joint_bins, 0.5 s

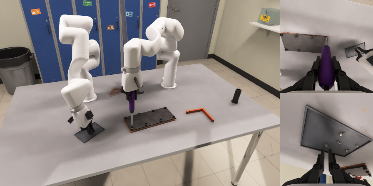R joints 33 8 -39 147 54 28 -112, 456 -354 42, 19 28 -94, -84 55 0, 10. L joints 43 31 5 72 -3 78 58, 490 -119 250, 0 0 -100, 18 -98 0, 30. Camera 1318 -363 816, -80 28 -54, 32 95 2

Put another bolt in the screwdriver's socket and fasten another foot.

126 133 131 127 136 128 122 29 128 128 128 128 128 128 128 0
